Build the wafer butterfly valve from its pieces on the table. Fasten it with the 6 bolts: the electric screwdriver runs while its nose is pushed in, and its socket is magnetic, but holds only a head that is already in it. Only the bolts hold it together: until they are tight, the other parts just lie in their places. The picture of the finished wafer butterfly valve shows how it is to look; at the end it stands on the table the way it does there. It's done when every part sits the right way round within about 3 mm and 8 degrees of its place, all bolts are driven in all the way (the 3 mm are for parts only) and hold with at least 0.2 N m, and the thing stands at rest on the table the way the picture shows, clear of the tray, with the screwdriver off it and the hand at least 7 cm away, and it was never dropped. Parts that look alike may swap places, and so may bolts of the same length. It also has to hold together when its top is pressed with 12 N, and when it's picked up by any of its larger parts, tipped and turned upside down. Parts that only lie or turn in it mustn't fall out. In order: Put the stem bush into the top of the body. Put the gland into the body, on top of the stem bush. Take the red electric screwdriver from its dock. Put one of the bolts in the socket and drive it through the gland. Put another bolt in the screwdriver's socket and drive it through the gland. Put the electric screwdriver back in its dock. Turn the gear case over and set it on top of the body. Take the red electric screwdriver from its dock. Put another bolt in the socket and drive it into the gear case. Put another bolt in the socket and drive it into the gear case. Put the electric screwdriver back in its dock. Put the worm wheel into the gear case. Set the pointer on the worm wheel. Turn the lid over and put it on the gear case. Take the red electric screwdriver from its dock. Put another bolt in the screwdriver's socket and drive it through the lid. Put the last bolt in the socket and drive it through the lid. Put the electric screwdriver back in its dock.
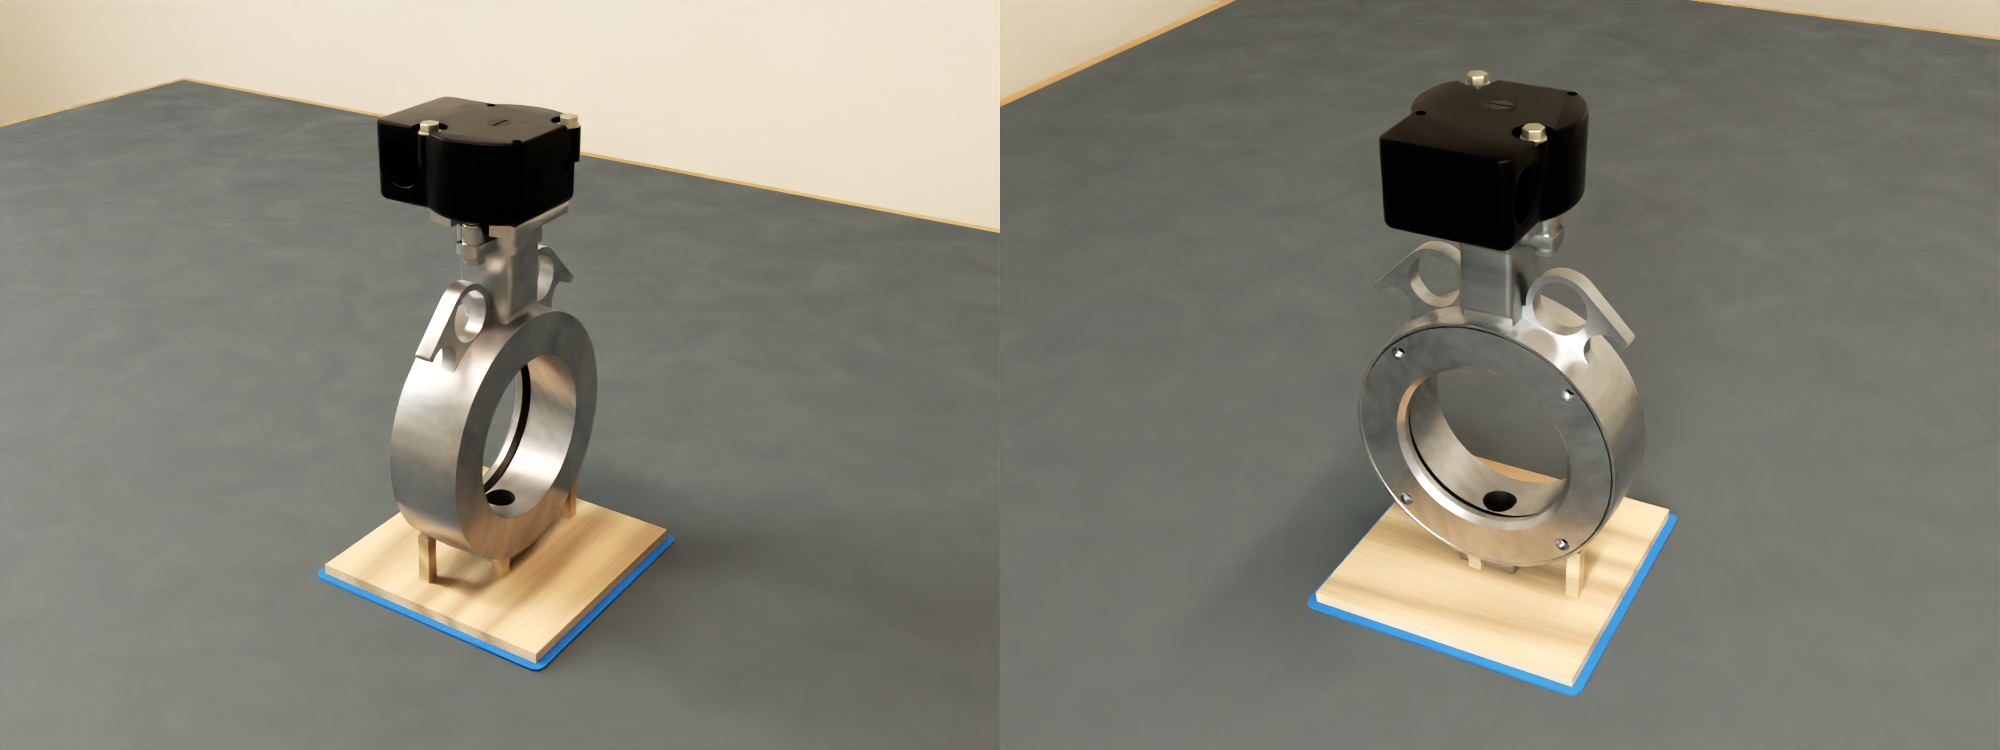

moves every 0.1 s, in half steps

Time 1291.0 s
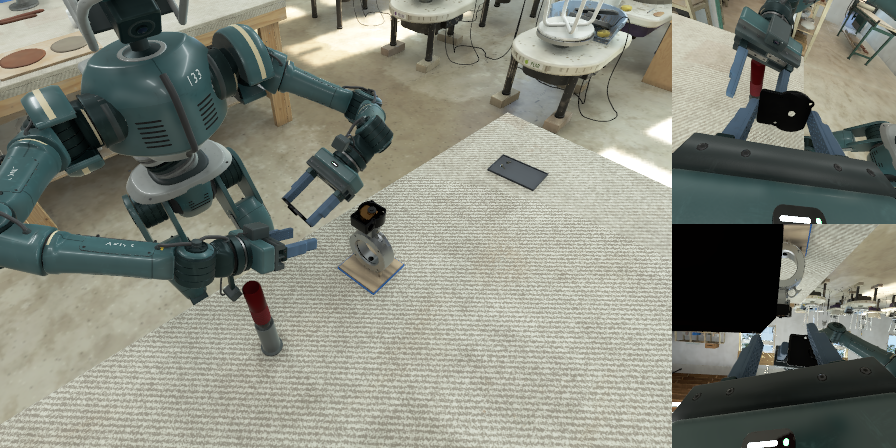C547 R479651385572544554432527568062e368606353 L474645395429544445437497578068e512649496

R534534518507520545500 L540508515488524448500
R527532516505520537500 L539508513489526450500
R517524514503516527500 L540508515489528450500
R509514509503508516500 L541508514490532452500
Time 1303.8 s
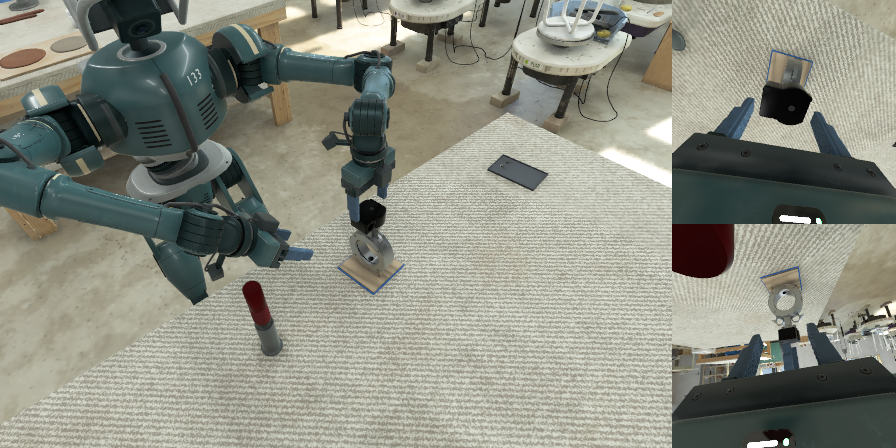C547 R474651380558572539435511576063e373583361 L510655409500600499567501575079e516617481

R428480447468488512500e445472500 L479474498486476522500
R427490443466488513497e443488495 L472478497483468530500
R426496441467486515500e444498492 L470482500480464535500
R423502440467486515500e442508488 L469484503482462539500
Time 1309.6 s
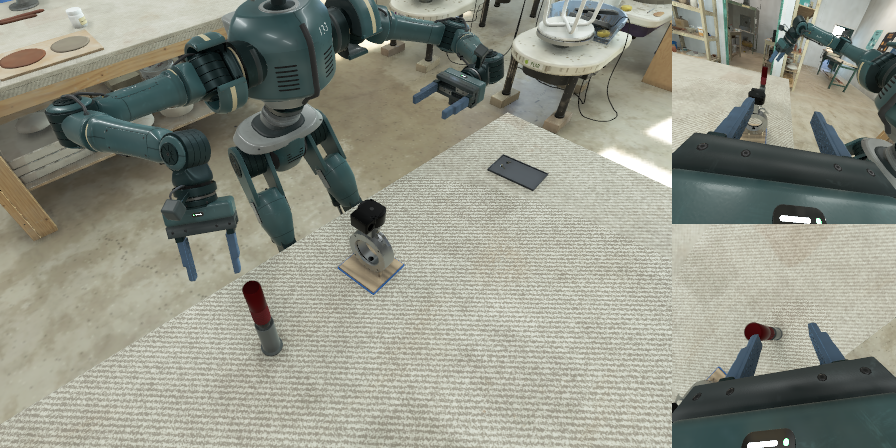C547 R442647361513586450402502478066e372606424 L548630464422510438438499578079e584636572

B500523499
B501520500
B501516500
B500513500
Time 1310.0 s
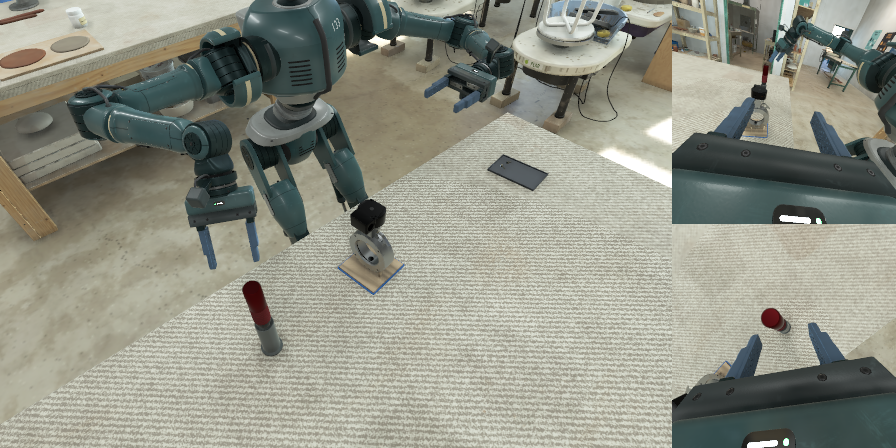C547 R449647366513586450402502478066e379606430 L555630469422510438438499578079e591636577

B499510500
B500508500
hold
hold
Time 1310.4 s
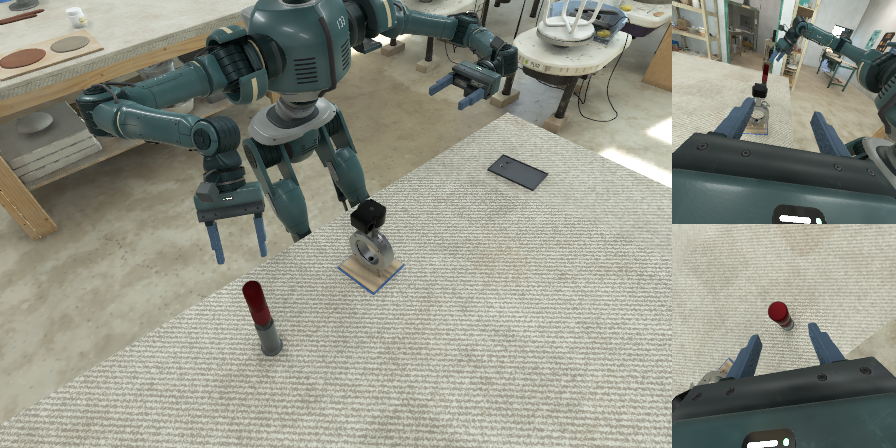C547 R451647368513586450402502478066e382606432 L558630471422510438438499578079e594636579

hold
hold
hold
hold
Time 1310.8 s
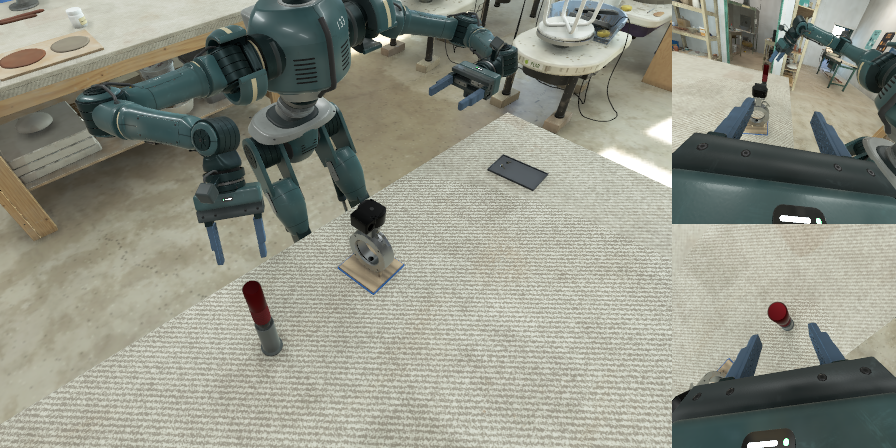C547 R451647368513586450402502478066e381606432 L558630471422510438438499578079e594636579

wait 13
R502502499
R504510494
R505522487500500500497
R510538478500500500507
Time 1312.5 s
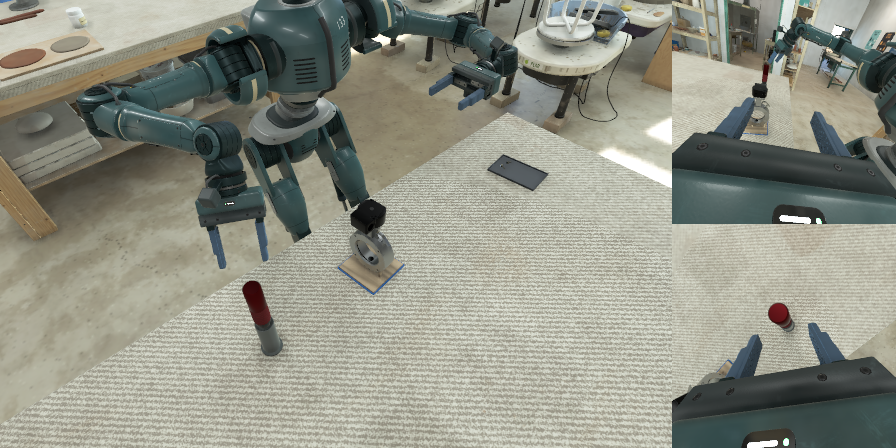C547 R452649367513586451402502478063e382606431 L558630471422510438438499578079e594636579

R511548471
R511550471
R509548472
R508544474
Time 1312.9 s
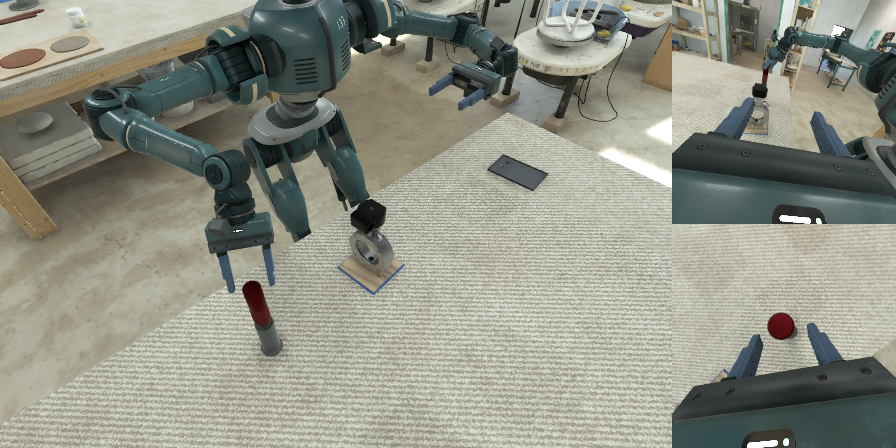C547 R454660360512586451402502479063e387605428 L558630471422510438438499578079e594636579

R507544475
R507542475
R504536479
R502526484
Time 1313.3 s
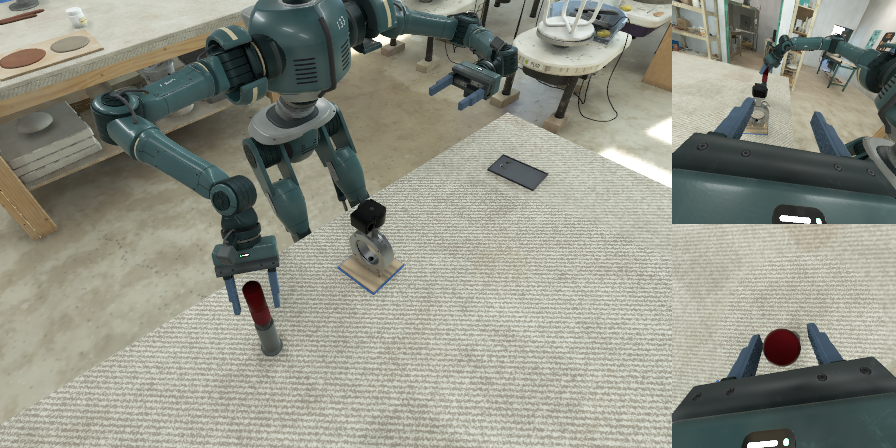C547 R456669355512586451402502479063e391606425 L558630471422510438438499578079e594636579

R502516490
hold
hold
R500500500500498500460
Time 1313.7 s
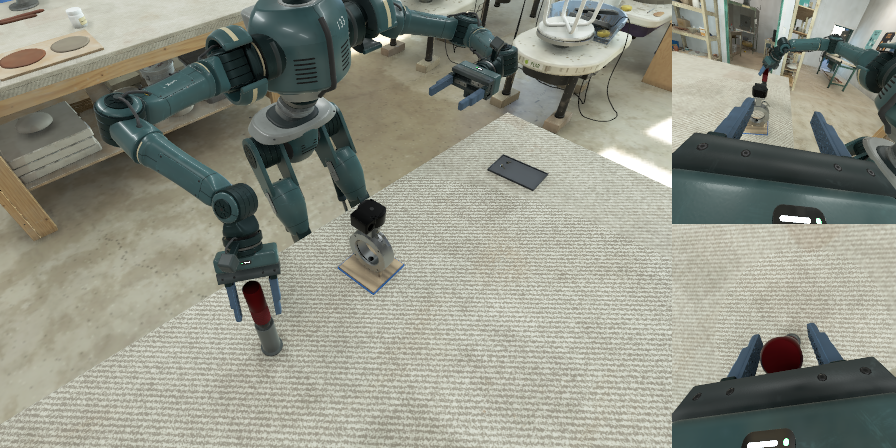C547 R456671354513586450402502479063e392606424 L558630471422510438438499578079e594636579

R500500500500500500460
R500500500500500500460
R500500500500500500460
R500500500500500500461
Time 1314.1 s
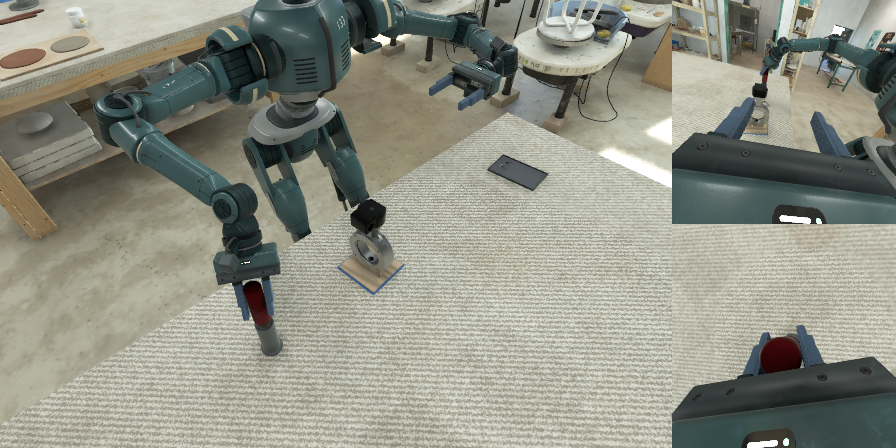C547 R456671353513586450402502478035e392606424 L558630471422510438438499578079e594636579

hold
hold
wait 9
L503502501502500499497
R500494500 L511512506504500494507
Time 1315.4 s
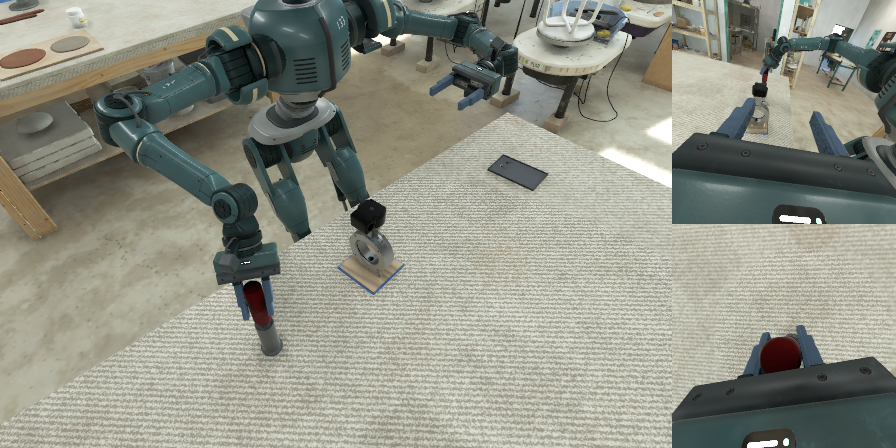C547 R456671353513586450402502478035e392606424 L558631471422511438438498578076e594636579

R500484500 L525526511507500486493
R500470500 L541544523513502475500
R501462502 L556560532518502466494
R499458503 L563566533519502463500
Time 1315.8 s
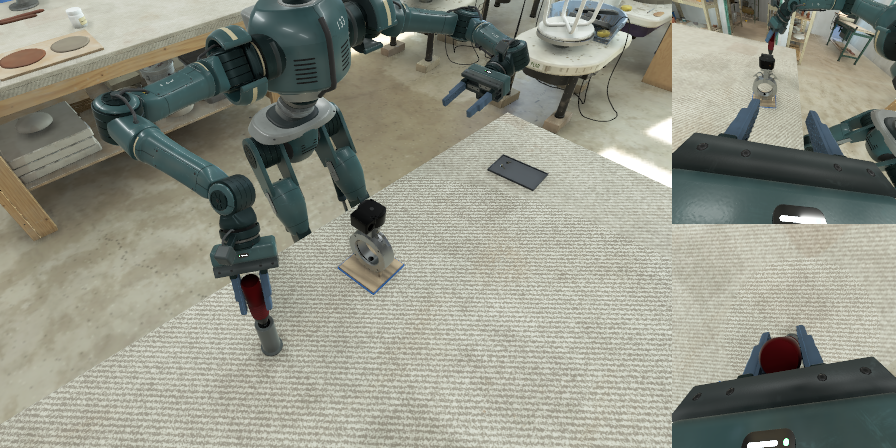C547 R456666354513586451402502478035e392606425 L568642476426533441439503579065e594633581

R501458502 L566568534520504461494
R500458500 L567568534522504460500
R499460498 L569568533522504462494
R498458501 L570568535522504462500
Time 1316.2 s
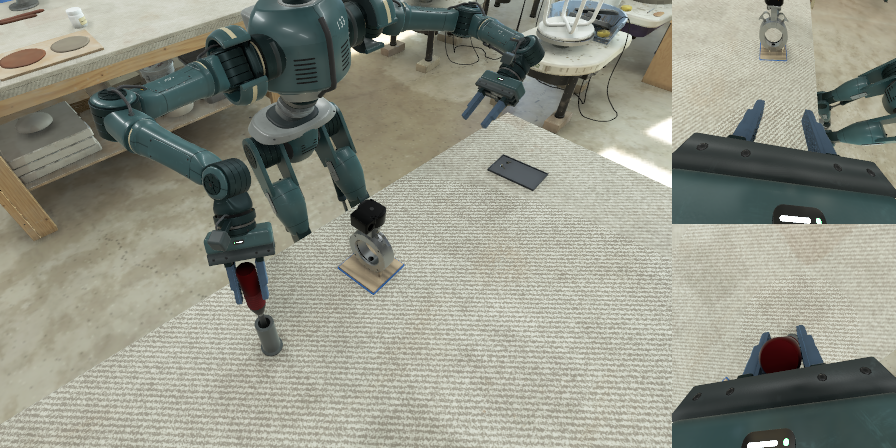C547 R456657354513586451402502478035e391604426 L583657484439562451443508582053e594630582

R501458502 L571570536524506461494
R498458501 L569568537524506461500
R500456500 L570568535522508462494
R503456503 L573566536522508462500
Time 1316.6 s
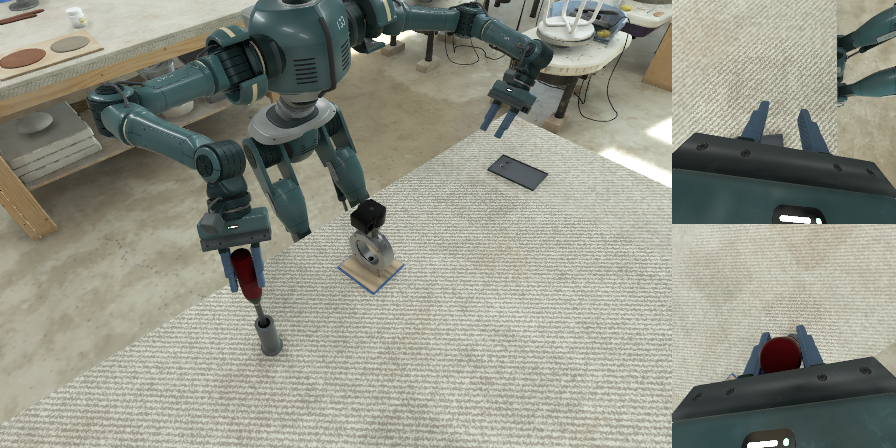C547 R456648354513586451402502478035e391602426 L599673492458585467450509586041e595629580

R507452506500498500500 L571566536525508463494
R515442513503492501500 L571564536525508463500
R522434521503490503500 L573562536525508463494e504496485
R532426527503488503500 L571562536526508464500
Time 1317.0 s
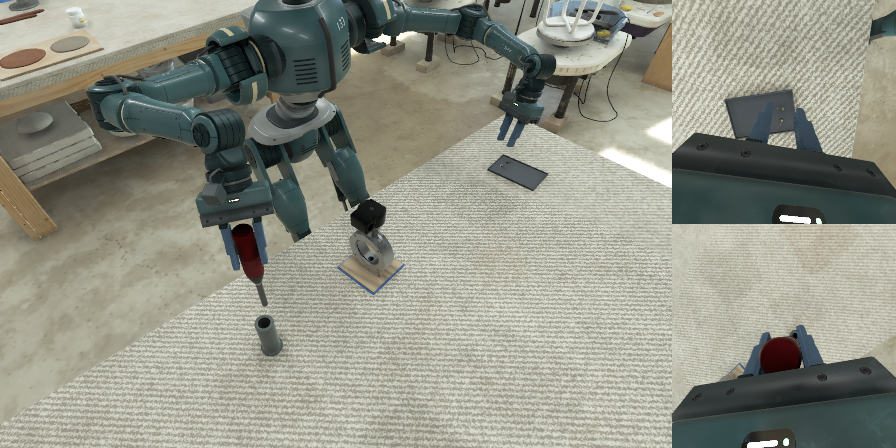C547 R459635357515587453404501472035e393599426 L616687500483598487458505591029e596629577

R537424534503486503500e521464497 L568562535524508465494
R539426538503484503500 L554560528518506472500
R542434540503484501500 L535554520512504482494
R550454548503486501500 L518542512507502490500
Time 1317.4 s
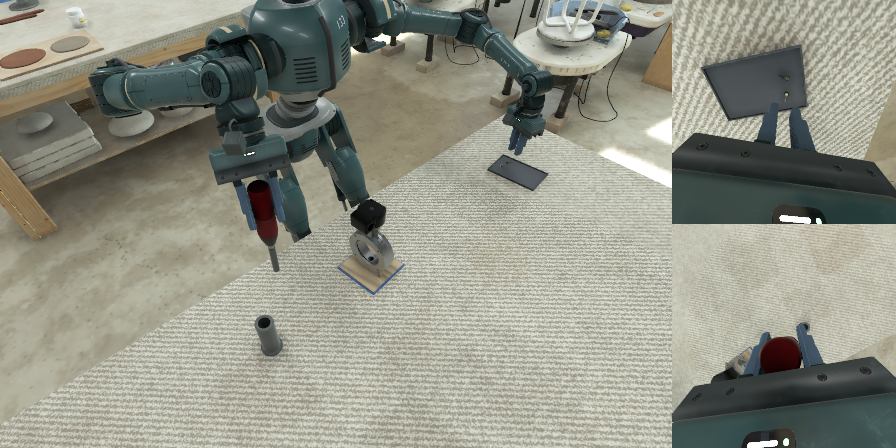C547 R468620366519588457408501461035e397592425 L626700506500600500462500592017e596631573

R556474558503486501500 L505526502503500497495
R563484562501484502500e524478500 L500512500
R565490563500484500500
R566494565502484499500
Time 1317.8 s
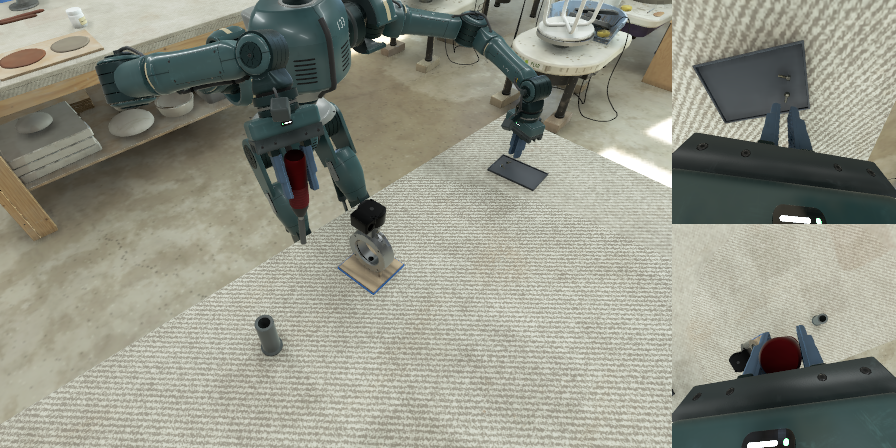C547 R483617379523589460413500451035e403587425 L626702506501600501462500592012e596633572

R564494566502484499500
R564492566500484500500e532476499
R565490567500484500500
R567490567499484498500
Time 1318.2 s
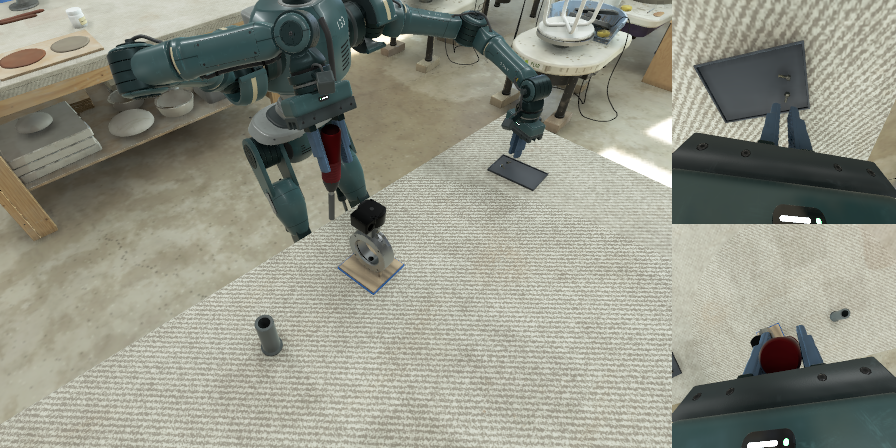C547 R497615394528589464420501440035e410582424 L626702506501600501462500592012e596632572

R566492565499486498500
R565492563499486498500e543476503
R565490563498484496500
R565488563498484496500
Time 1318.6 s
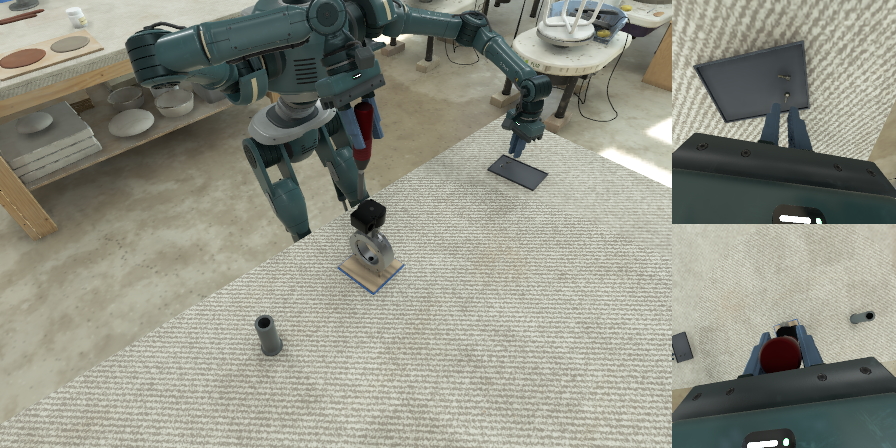C547 R512614408534588466427501431035e420578424 L626702506501600501462500592012e596632572

R563488562498486496500
R559480559498486496500e545476513
R552474553498486496500
R539476539497490497500 L500500500
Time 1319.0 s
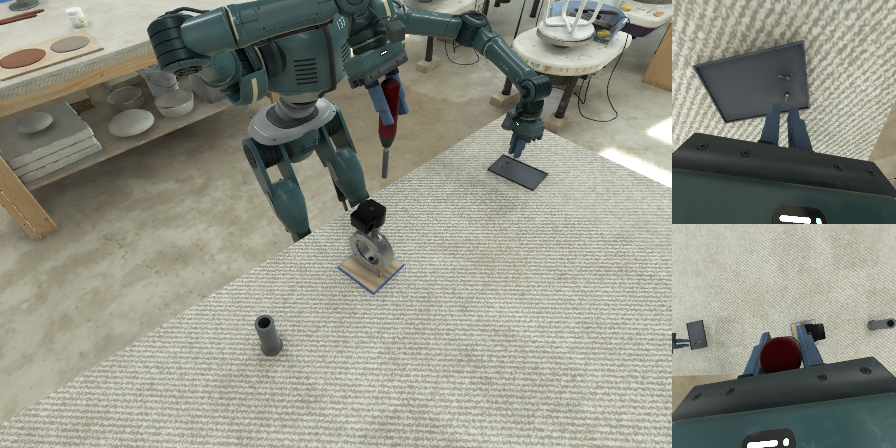C547 R525610420539586468435502424035e431573427 L626702506501600501462500592012e596633572

R526484524499494498500
R511492510
hold
hold
hold
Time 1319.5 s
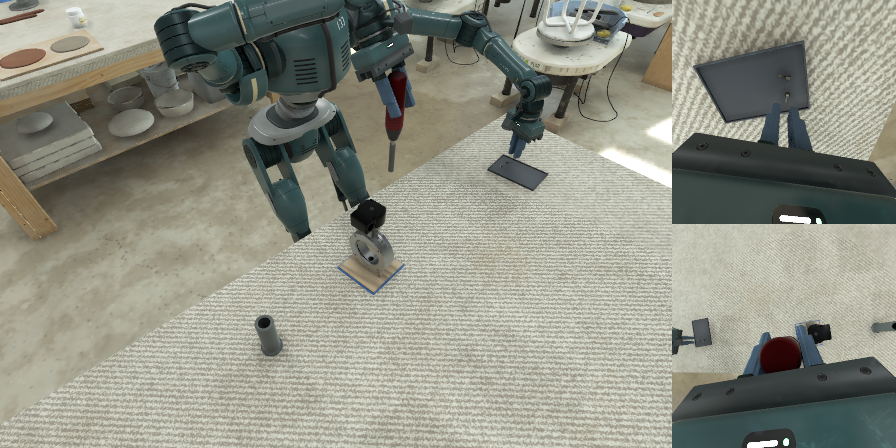C547 R527609422540586469436502423035e434572427 L626702506501600501462500592012e596633572

hold
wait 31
L500500500500500500503
L500504500500498500500
L500510500500496500496
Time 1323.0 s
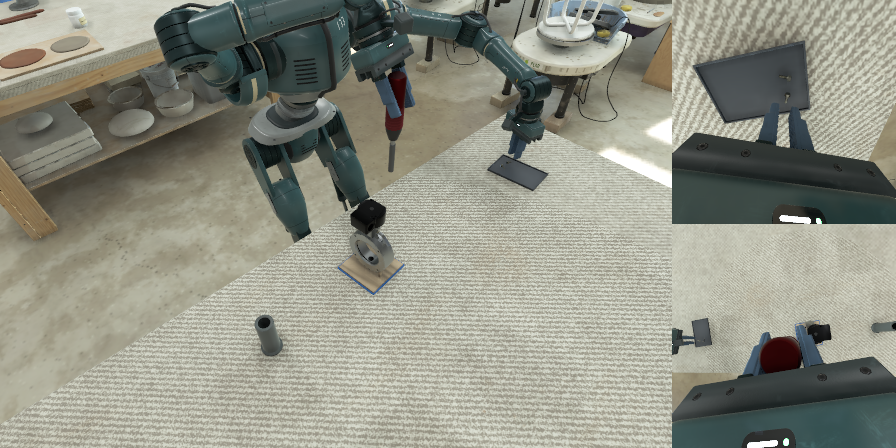C547 R527609422540586469436502423035e434572427 L626703506501600501461500592015e596633572

L498518501500492500500
L498524501498490501500
L500524500498492501500
L500520500500494500500
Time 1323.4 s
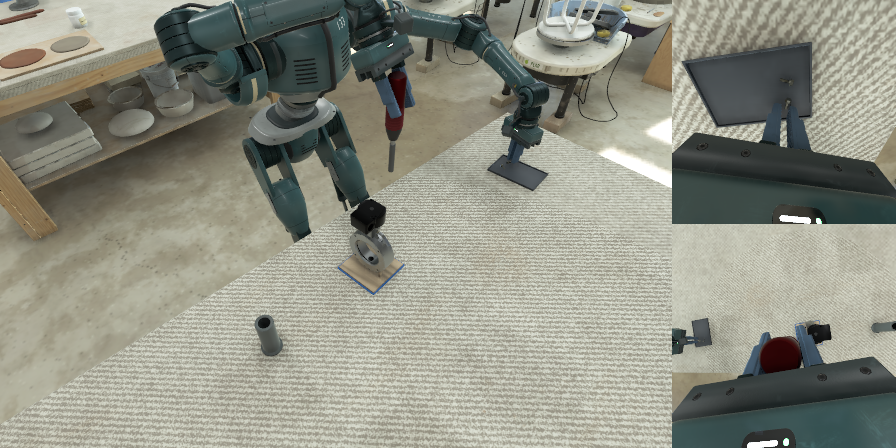C547 R527609422540586469436502423035e434572427 L626708506500600500455500589010e595635572

L500514500
L500510500
hold
hold
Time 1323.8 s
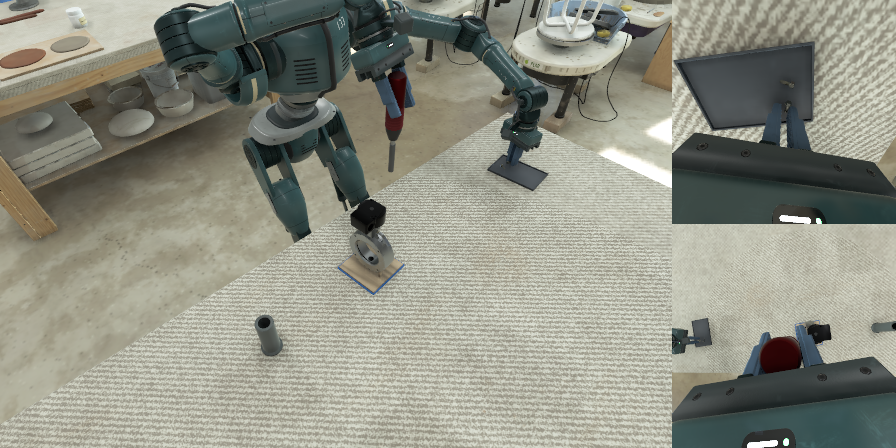C547 R527609422540586469436502423035e434572427 L626710506500600500454500589010e595635571

L500500500500500500497
hold
hold
L500500500500500500497
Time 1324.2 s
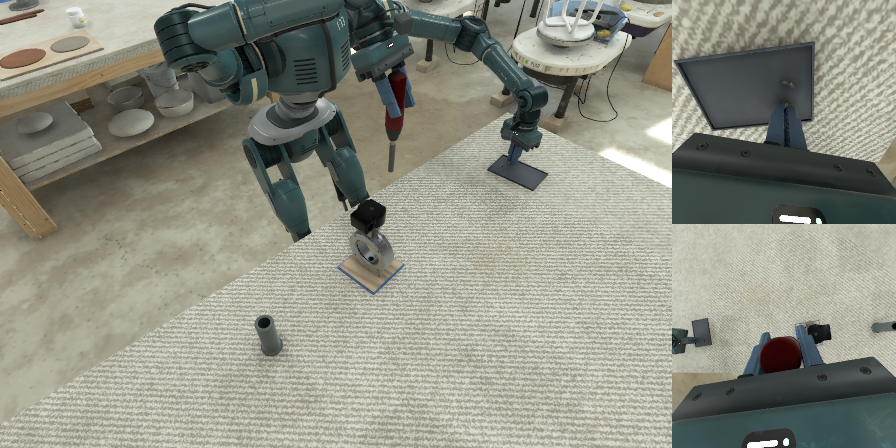C547 R527609422540586469436502423035e434572427 L626710506500600500454500589003e595635571

hold
hold
L500500500500500500504
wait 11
L500490500
L500474500
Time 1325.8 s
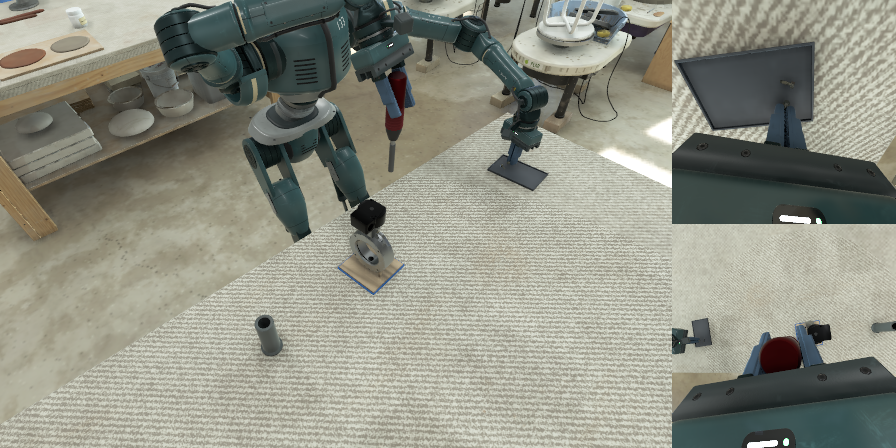C547 R527609422540586469436502423035e434572427 L626709506500600500454500589003e595635571

L495454498497500503500
L489442494494498507500
L471444478490496513500
L449454459485496520500
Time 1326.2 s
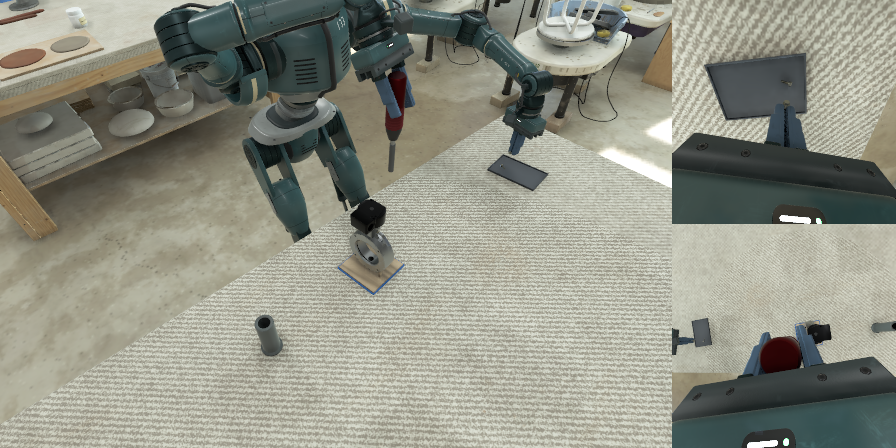C547 R527609422540586469436502423035e434572427 L623698503495600496453502588003e596632573

L433466449483496525500
L426472441479496527500
L420474437479496527500
L419474435480496529500
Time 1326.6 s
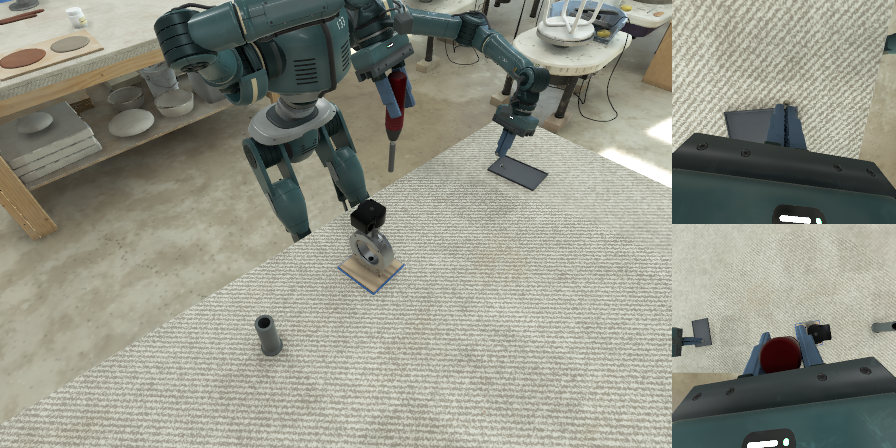C547 R527609422540586469436502423035e434572427 L607691490477595481450505586003e596633572

L419472435480496529500
L418472438480494529500
L418470438480494529500
L420470439480496529500
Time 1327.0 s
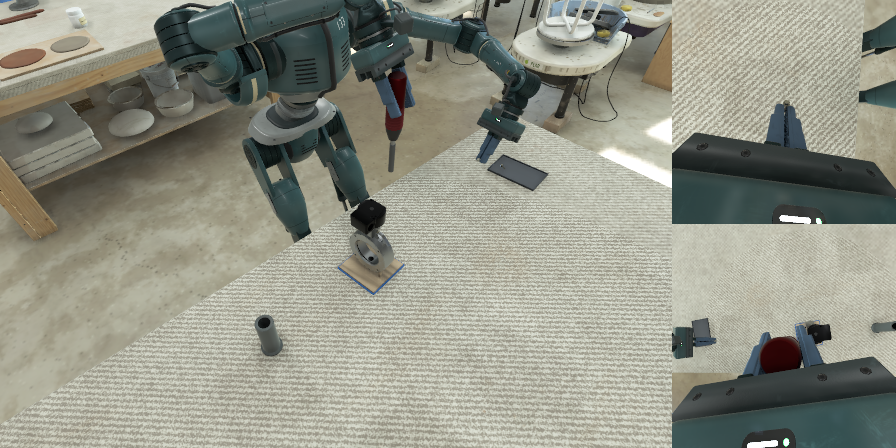C547 R527609422540586469436502423035e434572427 L588684476458584466445506583003e595637568

L424470442480496529500
L426468441481496530500
L424468442481496530500e494520476
L424468442480498529500
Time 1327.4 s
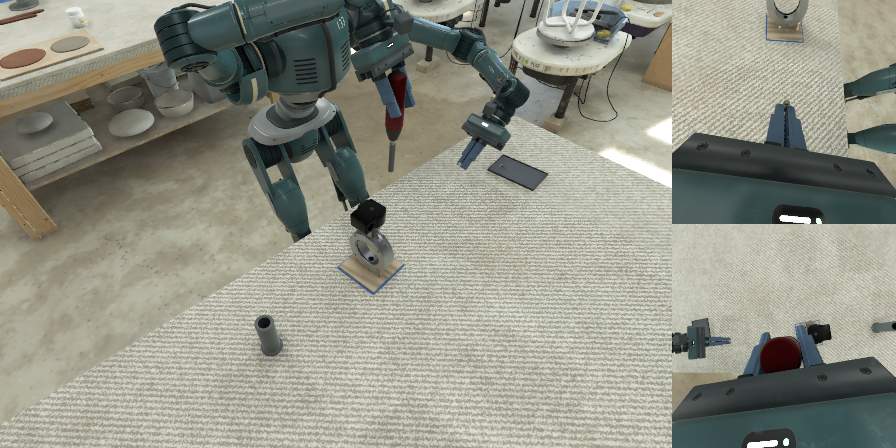C547 R527609422540586469436502423035e434572427 L571677463442567453441505581003e594641563

L425466444480498529500
L426462441481496530500
L423464440483496530500
L420468439483498530500
